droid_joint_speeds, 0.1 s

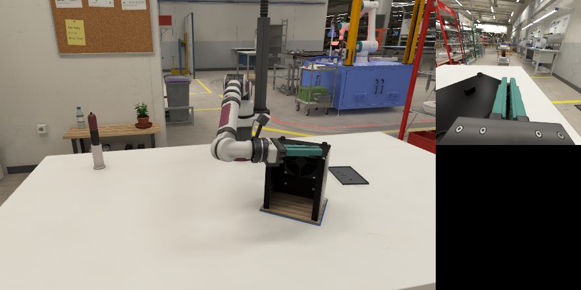R joints 20 72 50 36 124 15, 540 54 215, 10 99 -6, 99 -11 -4, 6. Camera 1206 -345 497, -92 19 -34, 20 98 -1

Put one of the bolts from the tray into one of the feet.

[0.00, 0.00, 0.00, 0.00, 0.00, 0.00, 0.75]
